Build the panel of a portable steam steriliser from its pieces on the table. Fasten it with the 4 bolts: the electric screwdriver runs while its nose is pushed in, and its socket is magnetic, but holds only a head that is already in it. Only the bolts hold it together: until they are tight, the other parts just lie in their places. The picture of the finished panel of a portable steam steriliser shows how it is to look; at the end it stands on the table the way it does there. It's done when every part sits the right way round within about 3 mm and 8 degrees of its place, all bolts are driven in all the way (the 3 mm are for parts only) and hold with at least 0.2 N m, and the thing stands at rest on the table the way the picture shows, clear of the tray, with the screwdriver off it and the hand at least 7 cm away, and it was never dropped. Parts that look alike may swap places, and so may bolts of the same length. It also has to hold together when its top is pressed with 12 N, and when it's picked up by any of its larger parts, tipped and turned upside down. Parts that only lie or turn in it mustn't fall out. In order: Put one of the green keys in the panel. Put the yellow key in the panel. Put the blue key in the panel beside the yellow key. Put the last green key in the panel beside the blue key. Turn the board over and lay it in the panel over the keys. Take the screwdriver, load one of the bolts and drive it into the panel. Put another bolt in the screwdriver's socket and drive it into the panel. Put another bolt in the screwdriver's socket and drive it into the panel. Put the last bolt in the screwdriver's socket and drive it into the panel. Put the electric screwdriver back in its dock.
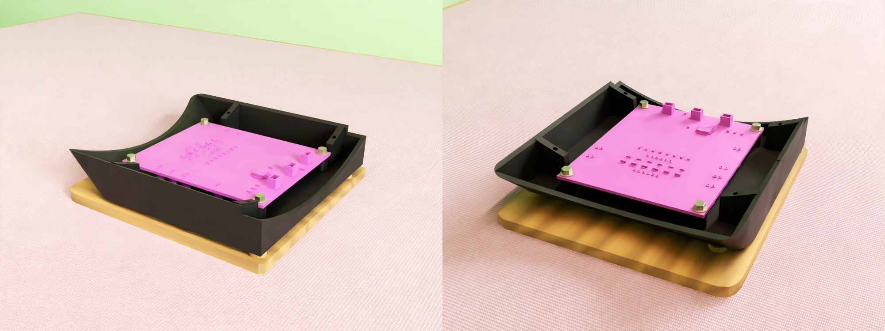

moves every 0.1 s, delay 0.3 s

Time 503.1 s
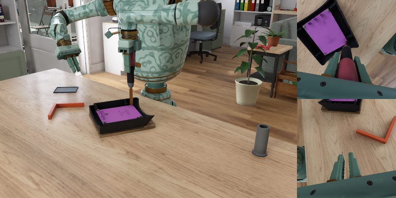C523 R418605586544578455428500430012e380554681 L485590535499600500536500593034e554531513

L500504500
L500505500
hold
hold
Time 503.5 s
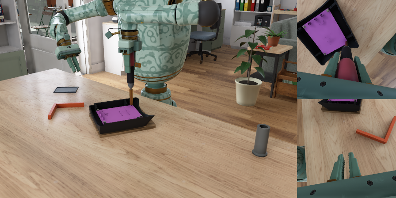C523 R418605586544578455428500430012e380554681 L485590535499600500536500593034e554531513

hold
L501505500
hold
hold
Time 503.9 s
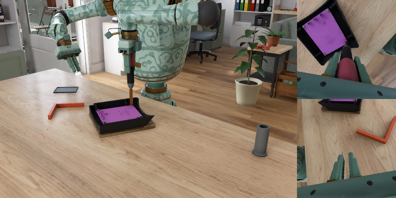C523 R418605586544578455428500430012e380554681 L485591535499600500536500593034e554532513

hold
hold
L500505500
hold
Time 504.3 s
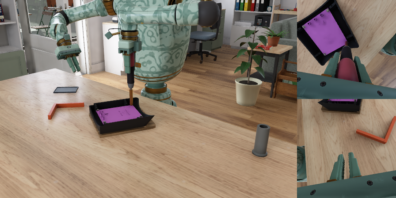C523 R418605586544578455428500430012e380554681 L485591535499600500536500593034e554532513

hold
hold
L501505500
hold
